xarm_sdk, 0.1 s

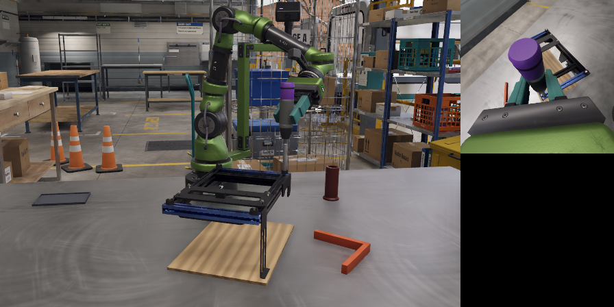R 341 -133 282, -1 -82 -57, -100 3 -2, 35. Camera 859 -1052 431, -58 78 -22, 80 60 0
arm.set_servo_cartesian([340.9, -133.1, 282.3, -178.1, -55.3, -93.0])
arm.set_gripper_position(316)

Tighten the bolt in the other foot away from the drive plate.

arm.set_servo_cartesian([341.0, -134.2, 286.5, -178.5, -55.0, -92.7])
arm.set_gripper_position(3)
